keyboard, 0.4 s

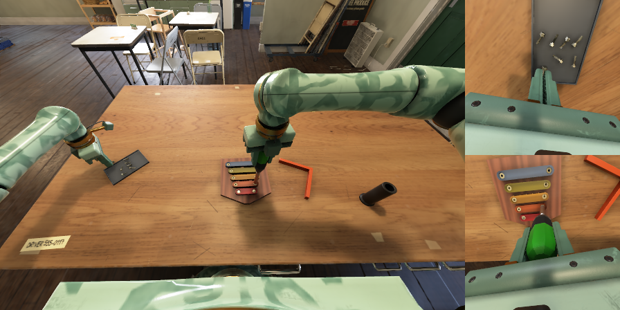R 84 366 259, 0 100 1, 98 0 19, 34. L -482 498 337, 0 100 0, 61 0 -80, 3. Base. Camera 542, 0 80 60, 100 0 0

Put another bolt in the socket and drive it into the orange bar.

R> x34 L> d12 r1 s3 i1 e8 x3
